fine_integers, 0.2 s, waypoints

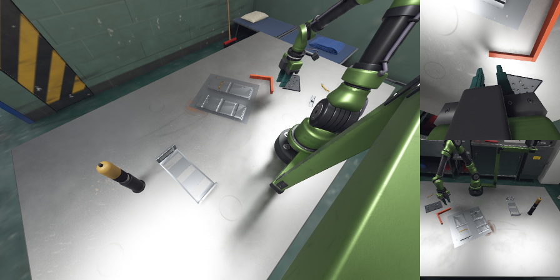R 261 -237 76, 1 0 -100, 82 -58 1, 30. Camera 31 455 531, 39 -35 -85, -66 -75 0
26119,-23717,7576,27844,14455,92,2990

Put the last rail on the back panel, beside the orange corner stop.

21560,-26627,7076,29121,11875,36,2989
